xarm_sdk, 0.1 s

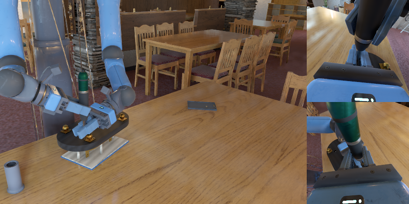R 526 -105 216, 11 86 -49, 99 -14 -2, 30. L 531 -127 140, 28 -92 -28, -96 -29 3, 14. Base. Camera 1291 -404 573, -74 55 -38, 58 81 3
right.set_servo_cartesian([526.3, -105.5, 215.9, -178.1, -60.5, 80.4])
right.set_gripper_position(271)
left.set_servo_cartesian([530.8, -127.0, 139.7, 174.7, -73.6, -67.8])
left.set_gripper_position(125)
base.move(0.0, 0.0, 0.0)

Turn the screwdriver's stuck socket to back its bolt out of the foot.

right.set_servo_cartesian([527.3, -106.2, 216.6, -177.5, -60.0, 79.9])
right.set_gripper_position(0)
left.set_servo_cartesian([531.4, -126.3, 139.3, 174.7, -73.6, -66.3])
left.set_gripper_position(0)
base.move(0.1, -0.1, 0.0)
